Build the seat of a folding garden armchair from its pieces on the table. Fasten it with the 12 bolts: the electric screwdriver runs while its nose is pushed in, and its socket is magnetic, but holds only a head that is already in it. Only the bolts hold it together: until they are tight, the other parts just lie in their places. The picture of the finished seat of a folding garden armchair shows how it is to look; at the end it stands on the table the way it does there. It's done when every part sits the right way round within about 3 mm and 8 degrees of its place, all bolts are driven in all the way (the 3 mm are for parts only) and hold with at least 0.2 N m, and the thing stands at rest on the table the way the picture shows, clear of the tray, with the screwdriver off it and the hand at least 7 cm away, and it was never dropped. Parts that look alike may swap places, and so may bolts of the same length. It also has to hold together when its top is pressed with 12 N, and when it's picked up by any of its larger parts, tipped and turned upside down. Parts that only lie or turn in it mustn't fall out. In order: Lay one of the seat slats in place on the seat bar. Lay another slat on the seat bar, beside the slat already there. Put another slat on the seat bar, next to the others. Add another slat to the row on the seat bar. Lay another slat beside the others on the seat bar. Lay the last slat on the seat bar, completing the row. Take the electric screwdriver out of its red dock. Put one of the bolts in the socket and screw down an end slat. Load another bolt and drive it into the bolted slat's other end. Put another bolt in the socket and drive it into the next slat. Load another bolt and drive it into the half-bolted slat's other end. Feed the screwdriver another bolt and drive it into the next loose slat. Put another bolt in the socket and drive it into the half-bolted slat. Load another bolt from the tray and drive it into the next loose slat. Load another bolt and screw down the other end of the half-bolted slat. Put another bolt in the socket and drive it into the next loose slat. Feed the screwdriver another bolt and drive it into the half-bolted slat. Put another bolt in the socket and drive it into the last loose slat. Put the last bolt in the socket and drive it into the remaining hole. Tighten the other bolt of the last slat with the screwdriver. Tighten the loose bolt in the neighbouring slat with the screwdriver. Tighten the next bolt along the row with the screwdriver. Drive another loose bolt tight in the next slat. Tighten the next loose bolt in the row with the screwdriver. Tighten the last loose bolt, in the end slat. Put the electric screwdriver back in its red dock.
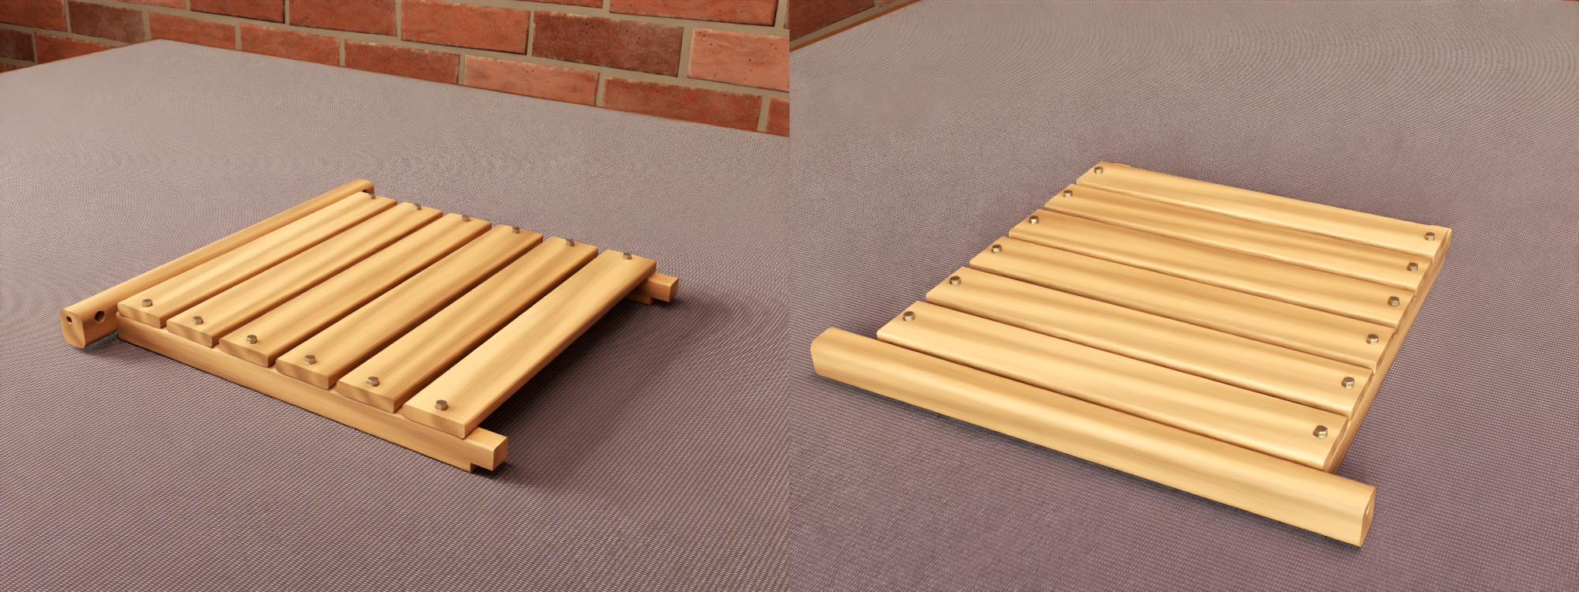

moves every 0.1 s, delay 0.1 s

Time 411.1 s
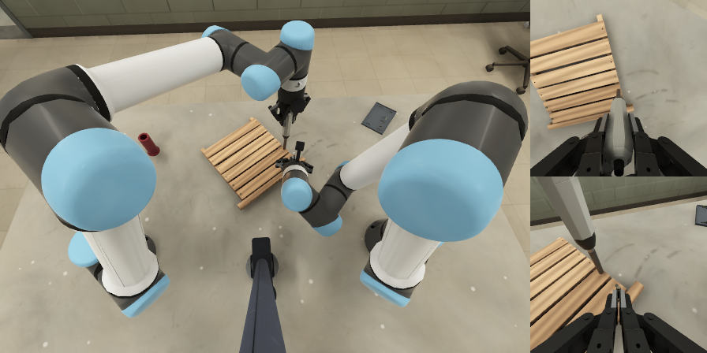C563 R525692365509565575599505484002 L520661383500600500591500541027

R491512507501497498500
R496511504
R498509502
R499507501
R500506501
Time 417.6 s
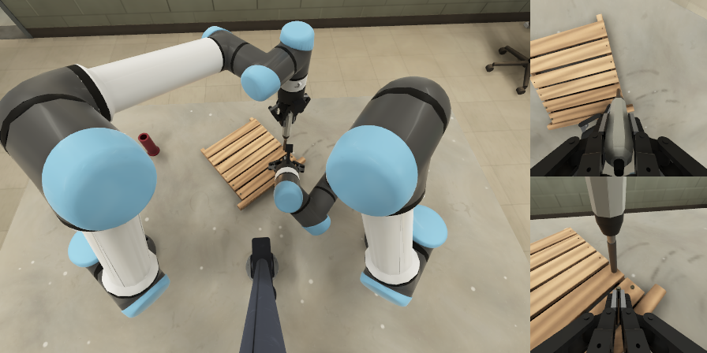C563 R520699368507563577600501490002 L520662383500600500591500541027

R500504500 L503477510493501501500
L505478519487501502500
R500501500 L506481526480501503500
R500498500 L506485529475500503500
R500493500 L504490527474499502500
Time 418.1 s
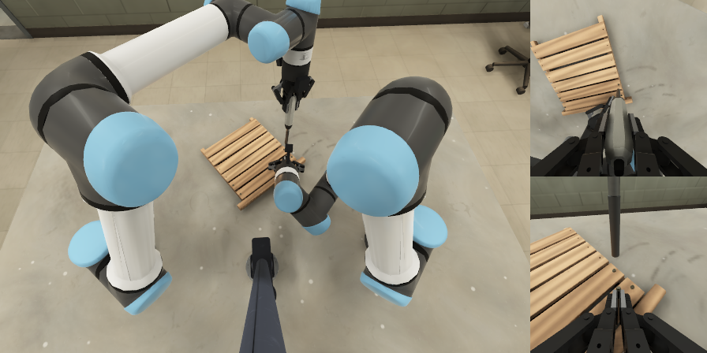C563 R520699368507563577600500490002 L522650390497598482592510539027

R500489500 L502494523476499501500
R501488500 L501500515482499501500
R500489500 L500505506488499501500
R500492500 L500507499493499500500
R500494500 L499507497
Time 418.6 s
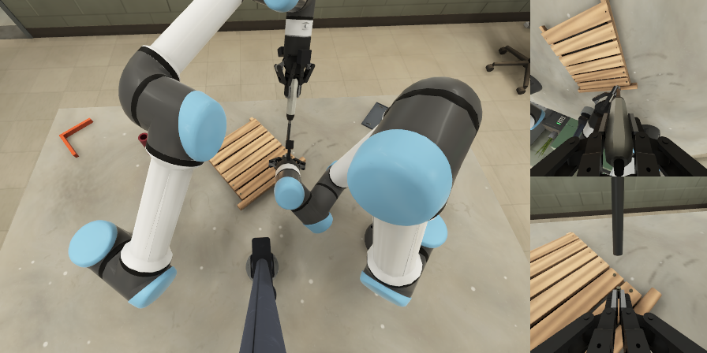C563 R520694368507564577600500490002 L523648399495585448591526534027

R500497500 L499505497
L500503498
L500502499
L500502499
L500501499
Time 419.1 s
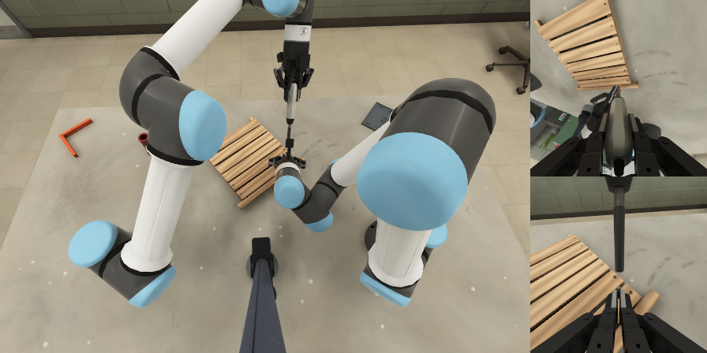C563 R520693368507564577600500490002 L523651398496584446590526534027

L500500499
hold
hold
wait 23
L500500499
L500502498
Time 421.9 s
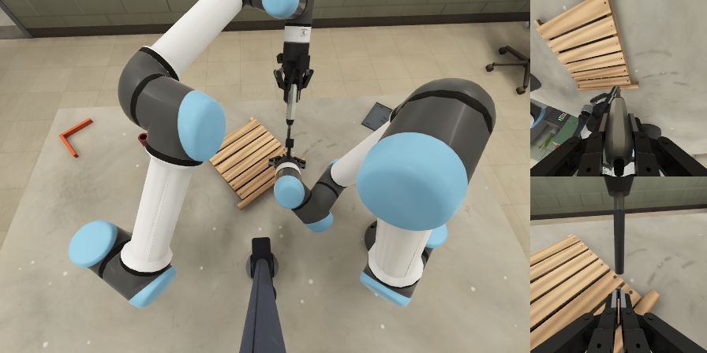C563 R520693368507564577600500490002 L523652398496584446590526534027

L500503498
L500503498
L500502498
L500502498
L499503498
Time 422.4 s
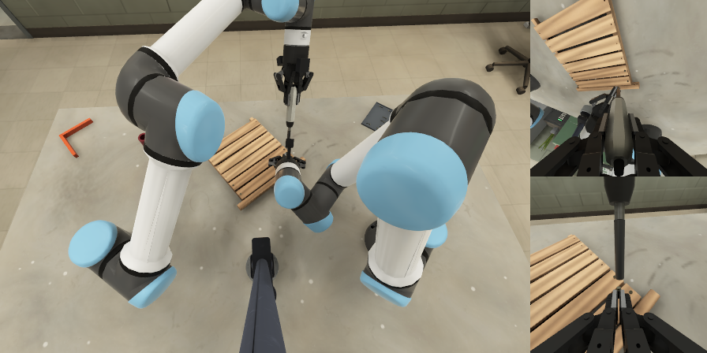C563 R520693368507564577600500490002 L523654396496584446590526534027

L499504498
L500503498
R500499500 L500503498
L500502498
L500501499
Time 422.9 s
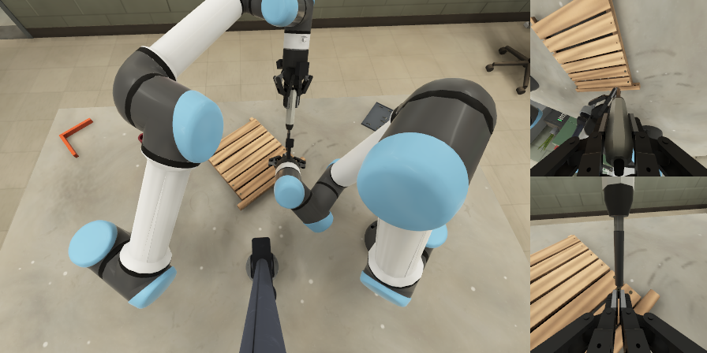C563 R520693368507564577600500490002 L523656395496584446590526534027

L500501499
L500501499500500501500
L500500499500496503500
L500500499500491505500
L500500499501483511500
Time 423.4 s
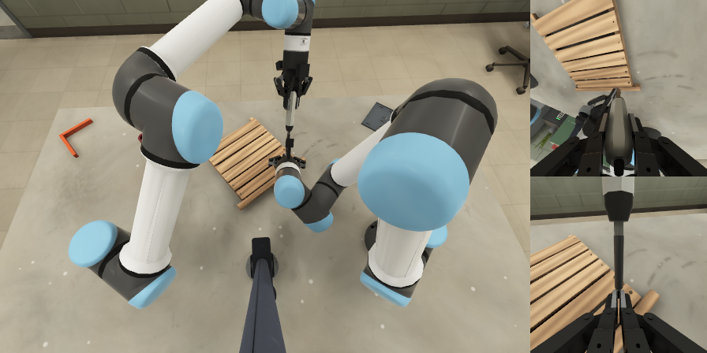C563 R520693368507564577600500490002 L523656395495584446589528536027

L499500499501475516500
L499500500501471518500
L500501500501473517500
L500501499500489507500
L500500499500509494500
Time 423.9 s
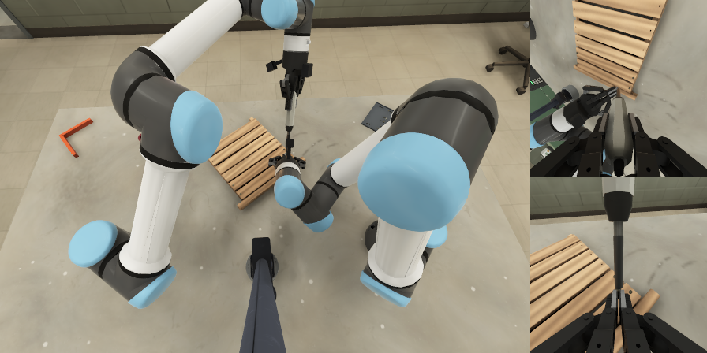C563 R520693368507564576600500490002 L523657395495584447553548571027

L500500500499525484500
L501501500498534479500
L500501500498538476500
L500500499498539475500
L500500499498539476500
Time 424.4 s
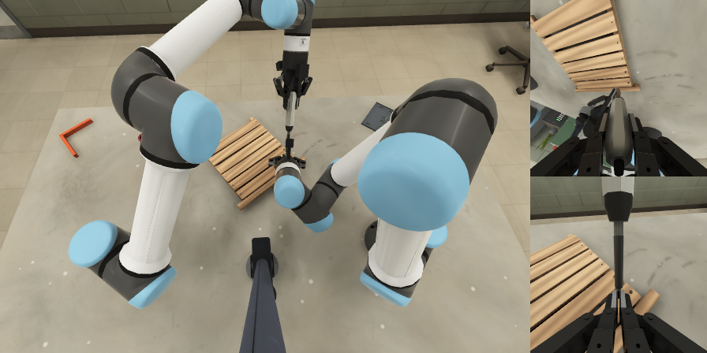C563 R520693368507564576600500490002 L523657395496584447593523528027

L500501499498537478500
L500501499499523486500
L500500500500506496500
L500500500500491506500
L500500500501480513500
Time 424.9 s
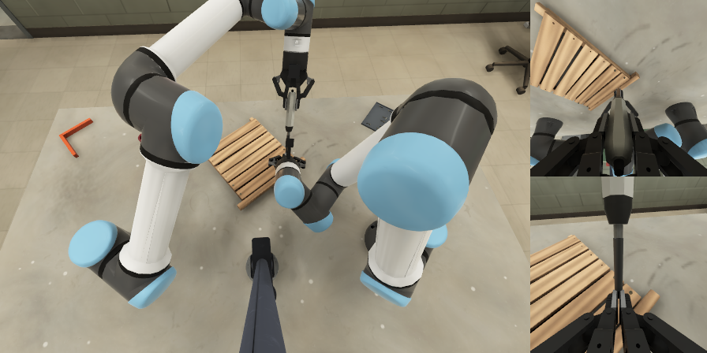C563 R520693368507564577600500490002 L523657394495584446599498489027

L500500500501475516500
L499500500501475516500
L499500500501479513500
L500499499501485509500
L501500499501493505500
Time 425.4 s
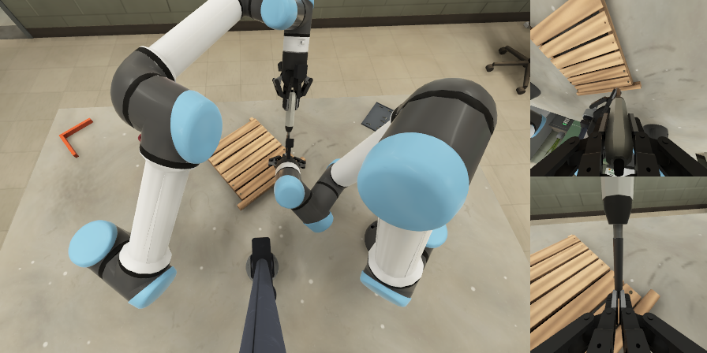C563 R520693368507564577600500490001 L522657395496584446594522527027

L501500499500498502500
L500501500
hold
hold
hold
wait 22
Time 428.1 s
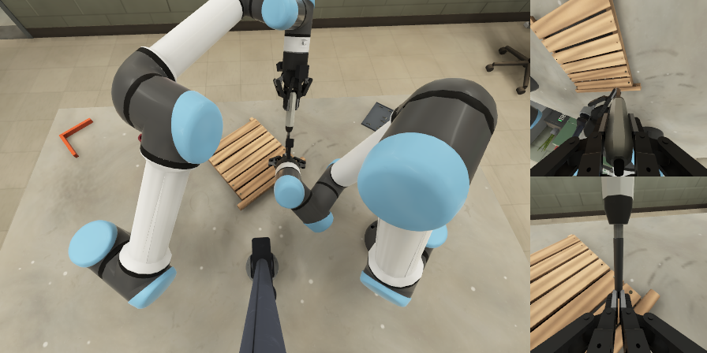C563 R520693368507564576600500490002 L523657394495584446590527533027

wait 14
L500500500
R500500501500500500514
R500500501500500500509
R500500500
L500498500
hold
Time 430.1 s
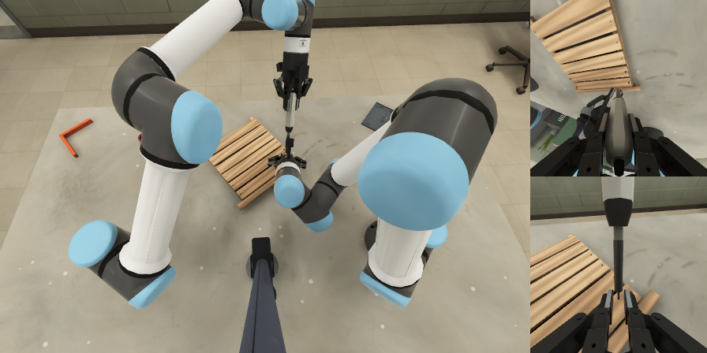C563 R520693368507564576600500490015 L523657394495584446590527533027

hold
R500499498 L500498501
R500496496
R500492492 L500496502
R500487487 L499493503
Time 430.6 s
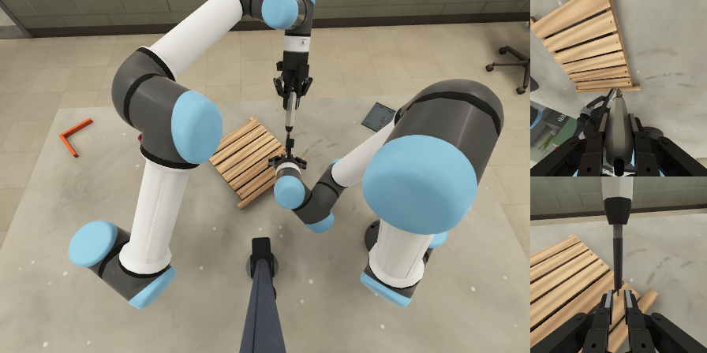C563 R520692367507564577600500490015 L523657395495584446590527533027

R503481485499501500500 L495489502501500500500
R509476488499503501500 L488486497502500499500
R519475496497507503500 L477484489505500499500
R530479507494513505500 L464486478509501499500
R539484515492519508500 L455488469513501498500
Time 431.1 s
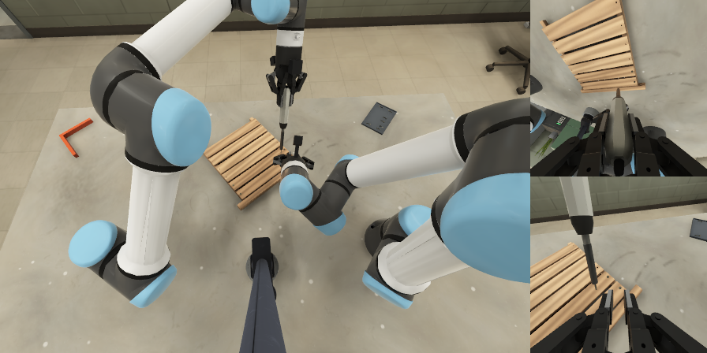C563 R524682362509565575599503485015 L517651393496586450591525534027

R543488521491523510500 L451489465515500498500
R545492524491526510500 L449491464515500498500
R545495525491527510500 L449495464515501499500
R545498526492527511495 L451498464515500500500
R544500527492527511500 L452501463515500500500
